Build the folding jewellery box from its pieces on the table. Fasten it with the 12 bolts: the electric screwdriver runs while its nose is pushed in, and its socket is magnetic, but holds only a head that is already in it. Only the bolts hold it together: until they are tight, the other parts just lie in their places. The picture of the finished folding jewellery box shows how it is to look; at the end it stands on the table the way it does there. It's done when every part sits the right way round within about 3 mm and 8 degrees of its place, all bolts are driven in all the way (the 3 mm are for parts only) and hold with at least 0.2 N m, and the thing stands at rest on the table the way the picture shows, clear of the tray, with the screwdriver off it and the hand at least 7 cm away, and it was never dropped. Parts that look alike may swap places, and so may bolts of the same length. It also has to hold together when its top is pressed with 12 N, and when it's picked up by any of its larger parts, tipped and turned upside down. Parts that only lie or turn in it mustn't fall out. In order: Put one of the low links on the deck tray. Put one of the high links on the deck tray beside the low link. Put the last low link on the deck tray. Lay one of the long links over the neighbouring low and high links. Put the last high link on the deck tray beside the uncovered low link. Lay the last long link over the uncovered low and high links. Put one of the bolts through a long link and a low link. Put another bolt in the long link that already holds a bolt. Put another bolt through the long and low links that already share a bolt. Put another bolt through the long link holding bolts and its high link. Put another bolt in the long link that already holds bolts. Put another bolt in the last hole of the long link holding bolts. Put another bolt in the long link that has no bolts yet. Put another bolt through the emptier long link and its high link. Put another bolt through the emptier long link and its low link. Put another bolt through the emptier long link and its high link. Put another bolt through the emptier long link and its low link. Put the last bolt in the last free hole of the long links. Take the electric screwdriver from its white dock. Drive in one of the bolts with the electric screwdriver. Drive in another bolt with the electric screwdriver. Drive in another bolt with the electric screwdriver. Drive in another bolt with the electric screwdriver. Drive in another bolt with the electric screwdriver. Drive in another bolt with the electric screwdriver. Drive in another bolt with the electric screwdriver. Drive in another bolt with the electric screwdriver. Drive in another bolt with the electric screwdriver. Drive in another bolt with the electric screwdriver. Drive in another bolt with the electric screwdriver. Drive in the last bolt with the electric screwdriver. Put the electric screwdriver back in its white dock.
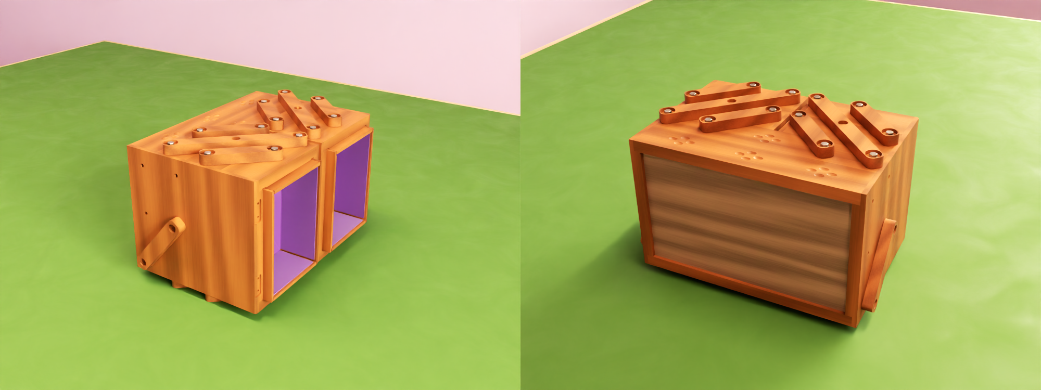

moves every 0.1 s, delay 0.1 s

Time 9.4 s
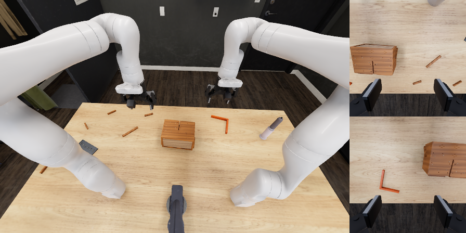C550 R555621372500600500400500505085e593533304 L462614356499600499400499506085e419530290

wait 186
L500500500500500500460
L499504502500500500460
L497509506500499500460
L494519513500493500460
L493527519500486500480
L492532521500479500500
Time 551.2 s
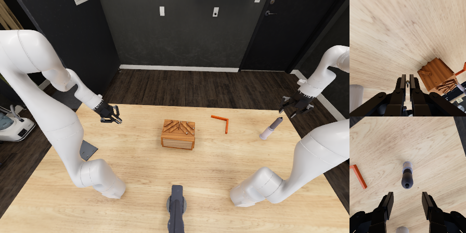C550 R657643372500600500584500446050e619539307 L420660374553585493571461559006e409539331

L531499507513523490500
L531499506514522490500
L529500505514522490500e498505510
L529500504515522490500
L529500504515521490500
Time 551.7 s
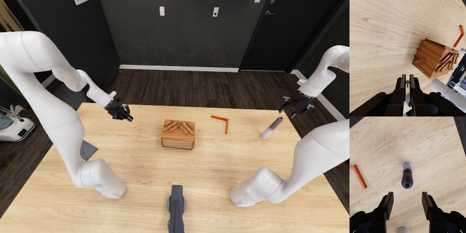C550 R656643372500600500584500446050e619539307 L436660377563577489577438513006e407541336

L529500504515519490500
L529499504516519489500
L529499502516519489500
L528498501516518489500
L528498500517517490500
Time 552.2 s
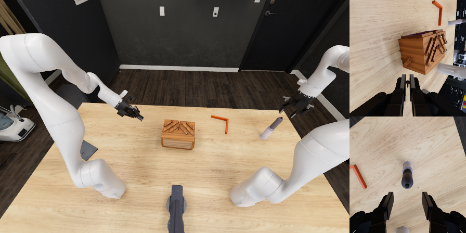C550 R657643372500600500584500446050e619539307 L452659378572567485561427468006e404544341

L527499500517516490500
L528499500517516489500
L528500501517515489500
L528500501517514489500
L527500500517514490500
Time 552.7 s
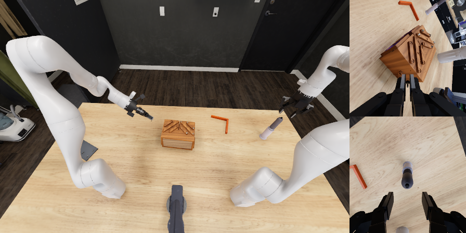C550 R657643372500600500584500446050e619539307 L467659378580558483532435432006e401548346

L527500500518514490500
L528499498518513490500
L527500497518512490500
L526500496517511489500
L525500495517511489500
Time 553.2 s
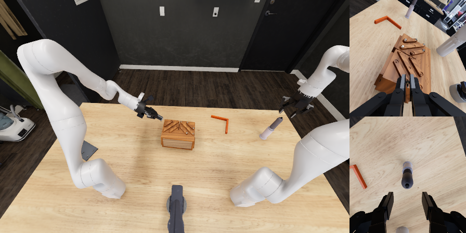C550 R657643372500600500584500446050e619539307 L481659377585548480502458409006e398553353

L526499494518510490500
L529498493518510490500e499510512
L531499491517509490500
L535501489515508491500
L538502489513506493500
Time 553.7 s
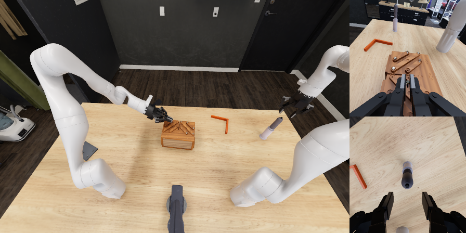C550 R657643372500600500584500446050e619539307 L497659373589539478480490402006e397560361

L534505490509504495500
L525509491
L513511495501500499500
L506510498
L500507501
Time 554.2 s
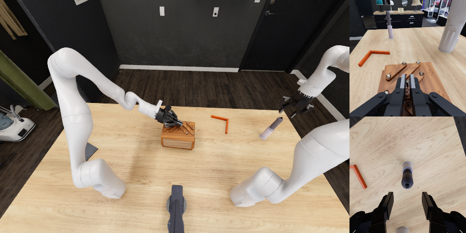C550 R657643372500600500584500446050e619539307 L509663369590536477476499403006e400567368

hold
hold
hold
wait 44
L500501500
L499503501
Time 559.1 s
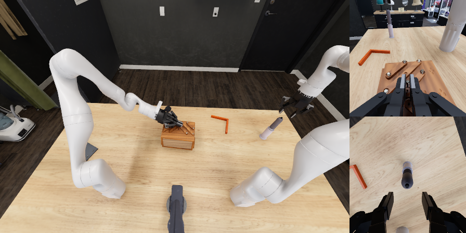C550 R657643372500600500584500446050e619539307 L509664369590536478476499403006e400567368

L497504501
L497504501
L499503500
L501503500
L501503500
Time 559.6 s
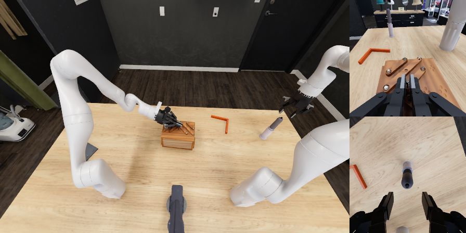C550 R657643372500600500584500446050e619539307 L508666370590536478476499403006e399569369

hold
L501502499
hold
hold
L500500501
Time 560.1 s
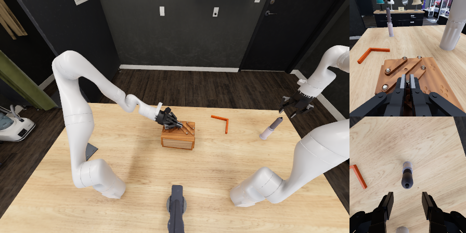C550 R657643372500600500584500446050e619539307 L508667369590536478476499403006e399570370

L500501501
hold
hold
hold
hold
hold
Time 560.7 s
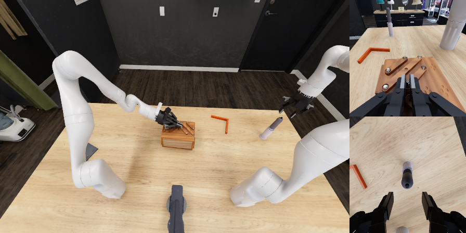C550 R657643372500600500584500446050e619539307 L508667370590536478476499403006e399570370

hold
hold
L500500500500500500505
L500500500500500500504
hold
hold
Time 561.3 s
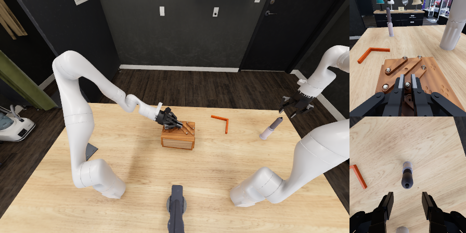C550 R657643372500600500584500446050e619539307 L508667370590536478476499403010e399570370

hold
hold
hold
hold
hold
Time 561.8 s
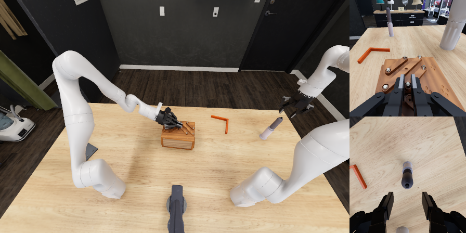C550 R657643372500600500584500446050e619539307 L508667370590536478476499403010e399570370

hold
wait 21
L498495501
L495489502
L484486506499499501500
L471487509496498503500
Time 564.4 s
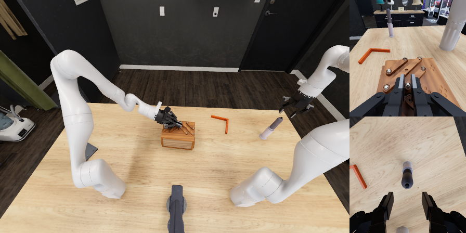C550 R657643372500600500584500446050e619539307 L507664370590537478476499403010e398566367

L462491512491495505500
L460496511486494507500
L464500509483492509500
L469501507483491510500
L473502506482490510500e508488489
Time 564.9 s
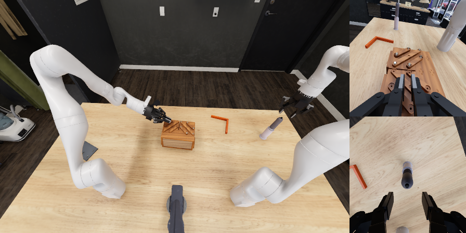C550 R657643372500600500584500446050e619539307 L488661375588543479489476404010e395558357

L473503506482489510500
L475503505481489510500
L475502504482488510500
L475502503482488510500
L474501501482487511500
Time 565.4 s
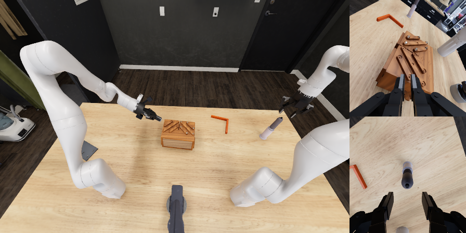C550 R657643372500600500584500446050e619539307 L474662378583552482516446417010e399552352

L473501500482486511500
L473500499483486510500
L472501500483485510500
L471501501483485510500
L471501500483484510500
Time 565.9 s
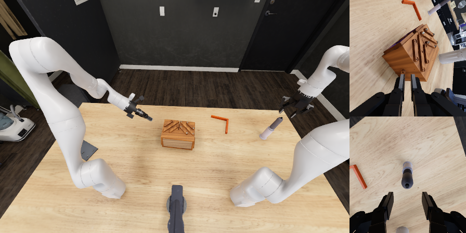C550 R657643372500600500584500446050e619539307 L459662378577562485546429447010e402547345

L472501498483484511500
L472502498483483511500
L471502499483482510500
L469503497483481510500
L469503495484481510500
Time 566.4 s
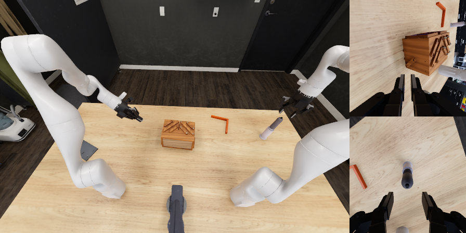C550 R657643372500600500584500446050e619539307 L444663378569571488570430489010e404544341

L468503494485480510500
L468502495485479510500
L468501496485479511500
L470500496485479510500
L471500495486478510500
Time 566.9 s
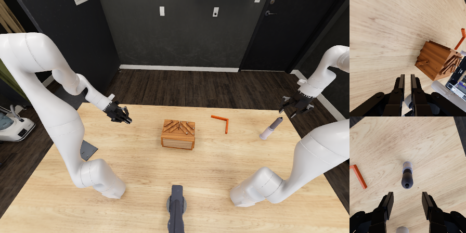C550 R657643372500600500584500446050e619539307 L427664375560580491577447536010e407542337

L470501494487477510500
L470501494487477510500
L469502494488476509500
L469503494489476509500
L469506492489476509500e506500501
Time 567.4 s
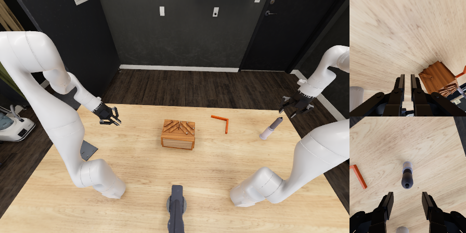C550 R657643372500600500584500446050e619539307 L410665372549587495558472576010e409540334

L470506492489476509500
L471506492490475509500
L472505491491474508500
L473506489491474508500
L472507489492474508500
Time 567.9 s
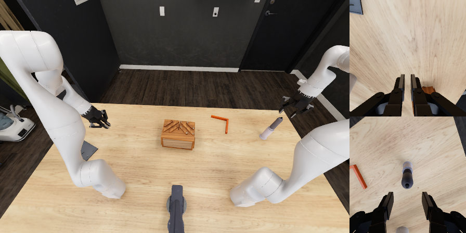C550 R657643372500600500584500446050e619539307 L395668368537593498518494598010e411540334

L472508490493474508500
L472509489494474508500
L473510488494474507500
L473510489495473507500
L474512489495473507500
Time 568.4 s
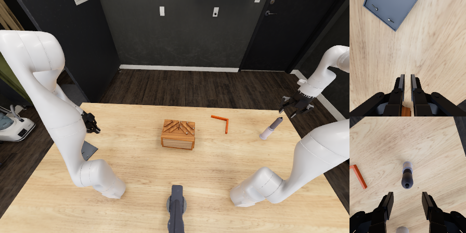C550 R657643372500600500584500446050e619539307 L380672362524597502470506595010e411541336

L476514489496473507500
L477516487497473507500
L477518485498472507500
L477519482498472506500
L473523478499474506500
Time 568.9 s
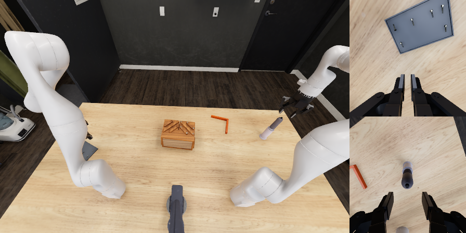C550 R657643372500600500584500446050e619539307 L367681355511599505426505567010e409544342

L468526475500476506500
L471526477500483504500
L478522483500491502500
L486517491500496501500
L492512496e487508507
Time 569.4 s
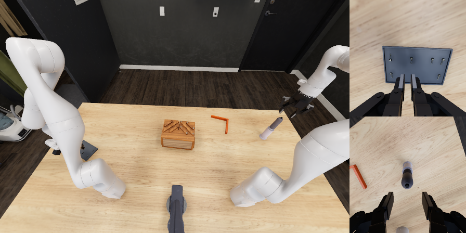C550 R657643372500600500584500446050e619539307 L353693344503600506409500541010e395551348

L497506499
L499502500
hold
hold
hold
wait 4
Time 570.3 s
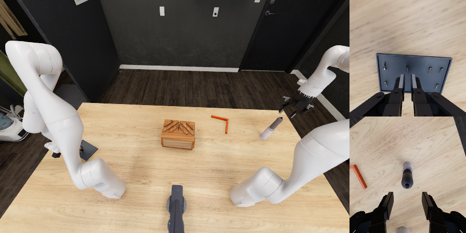C550 R657643372500600500584500446050e619539307 L352696344502600506409500541010e394552349

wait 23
L500501499
L498502496
L497504493500501500500
L496507491501502500500
L497509491
L498509493
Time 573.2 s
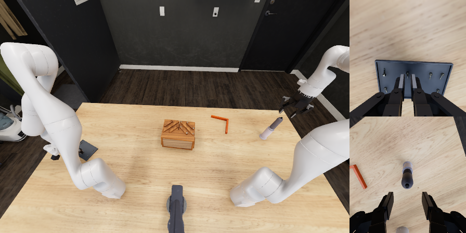C550 R657643372500600500584500446050e619539307 L350699340503600506409500542010e389553348

L499508498
L499507500
L500506501
L500505501
L501503501
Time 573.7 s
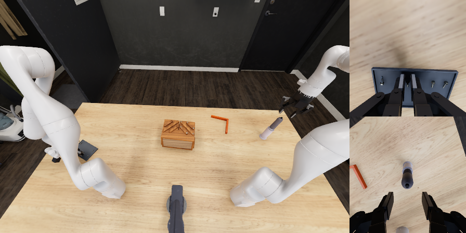C550 R656643372500600500584500446050e619539307 L350702340502600507409499542010e386555349

hold
hold
L500502501500501500495
L500502501500501500495
L500502501500500500495
hold
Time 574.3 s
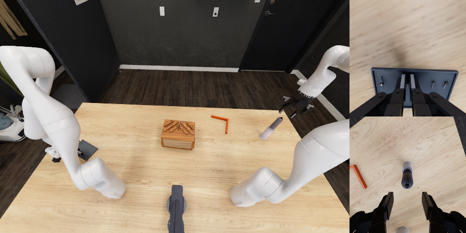C550 R657643372500600500584500446050e619539307 L350702340502600506410499543006e386555349

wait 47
L501502500
hold
hold
L501501500
L501496501
L503488502500501500500
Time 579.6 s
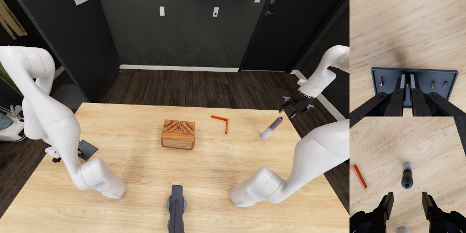C550 R656643372500600500584500446050e619539307 L351702340502600506409500542006e386555349

L509475508500503500500
L518467514499507498500
L525463521499515497500
L528465522500522495500
L527471521500526494500
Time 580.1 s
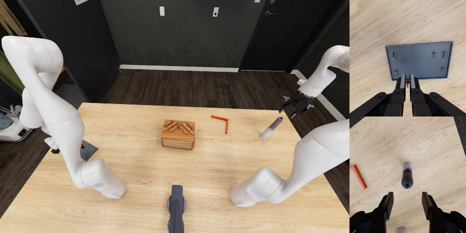C550 R656643372500600500584500446050e619539307 L360685348507600506420502560006e404545342

L523477518500528494500
L522480516501529493500
L521480515503528493500
L521481515503527493500
L523482515504527493500
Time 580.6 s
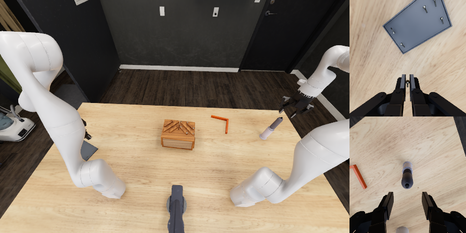C550 R657643372500600500584500446050e619539307 L372674356520598502459506591006e408541336

L525483515505528492500
L526483515505527492500
L526486514506527492500
L527489513507526492500
L526491512508526492500
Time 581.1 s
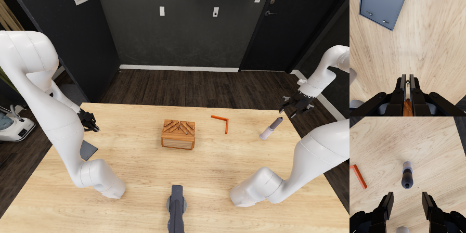C550 R657643372500600500584500446050e619539307 L386666364533594499509498600006e408539332

L528491511508526492500
L529492511509525491500
L530493512509525491500
L529494512510524491500
L529495511511524491500
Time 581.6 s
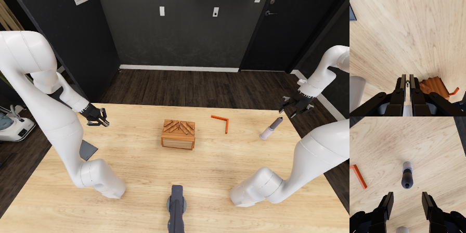C550 R656643372500600500584500446050e619539307 L401662370545589495552478583006e407539332

L529496509511524491500
L530496508512524491500e499503507
L530497508513523490500
L530498508513522490500
L531500508513522490500
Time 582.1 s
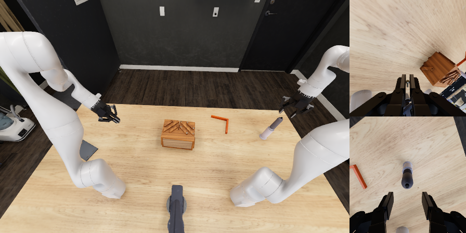C550 R657643372500600500584500446050e619539307 L417660374557582491575453546006e406541335

L533500508514522490500
L534499508515522490500
L533498508516521489500
L532498507516520489500
L531498507516519489500
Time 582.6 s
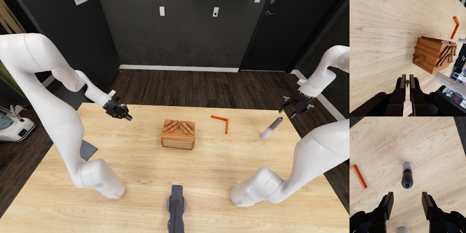C550 R657643372500600500584500446050e619539307 L434659378567573488574432499006e404543340

L531498507517519489500
L529499507517519489500
L528498507517518489500
L528499507517517489500
L530500506518516489500
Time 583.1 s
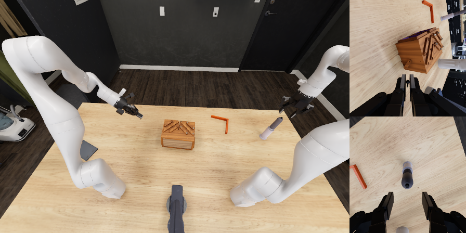C550 R657643372500600500584500446050e619539307 L450658382576563484551427454006e400547345

L531500504518515489500
L530499502518515489500
L528500502518514490500
L528500502518514489500
L528501501518513489500
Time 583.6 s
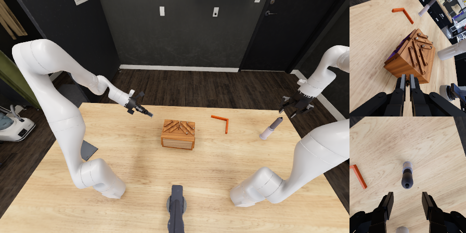C550 R657643372500600500584500446050e619539307 L466658384582553481520441421006e397552351

L528501501519512489500
L528500500519512489500
L528500498519511489500
L529500498519510489500e498512513
L532500495518510490500
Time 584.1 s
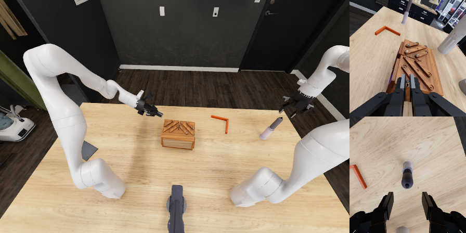C550 R657643372500600500584500446050e619539307 L481659383588543480492471405006e394559358

L537500494517510490500
L541501494515507492500
L541503495511505494500
L533505495506503496500
L520510497
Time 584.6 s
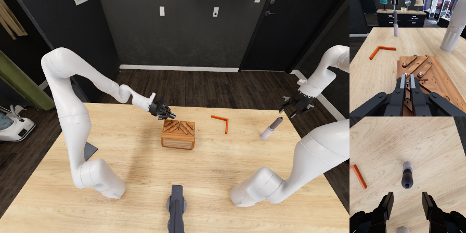C550 R656643372500600500584500446050e619539307 L501660380590536477477496403006e398566367

L509511498
L503510498500499500500
hold
hold
L500500500
